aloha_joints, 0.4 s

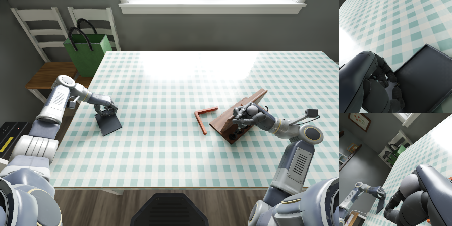R joints 74 19 -37 91 102 -97 15, 407 -231 185, -16 99 -2, 99 16 -1, 0, tips 15 21 124, 21 27 114, 6 39 74, -10 38 73, -22 37 72. L joints 42 59 -52 38 83 -92 -83, 542 312 -1, -15 -10 -98, -29 95 -5, 3, tips 18 -34 106, 18 -60 108, 6 -43 74, -10 -40 66, -22 -39 60. Torso joints 505. Base. Head 0 53. Camera 107 0 597, 60 0 -80, 0 -100 0
[0.737, 1.038, -0.905, 0.666, 1.455, -1.610, -1.456, 0.03, 0.018, -0.034, 0.106, 0.018, -0.060, 0.108, 0.006, -0.043, 0.074, -0.010, -0.040, 0.066, -0.022, -0.039, 0.060, 1.288, 0.326, -0.638, 1.584, 1.788, -1.696, 0.270, 0.00, 0.015, 0.021, 0.124, 0.021, 0.027, 0.114, 0.006, 0.039, 0.074, -0.010, 0.038, 0.073, -0.022, 0.037, 0.072, 0.505, 0.000, 0.000, 0.000, 0.000, 0.925]

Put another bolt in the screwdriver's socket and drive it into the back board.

[0.733, 1.036, -0.905, 0.657, 1.456, -1.607, -1.463, 0.05, 0.017, -0.033, 0.108, 0.017, -0.060, 0.108, 0.006, -0.043, 0.074, -0.010, -0.040, 0.066, -0.021, -0.039, 0.060, 1.289, 0.326, -0.637, 1.574, 1.782, -1.702, 0.255, 0.00, 0.024, 0.048, 0.117, 0.024, 0.012, 0.100, 0.007, 0.040, 0.070, -0.010, 0.040, 0.066, -0.021, 0.039, 0.060, 0.504, 0.000, 0.000, 0.000, -0.001, 0.925]
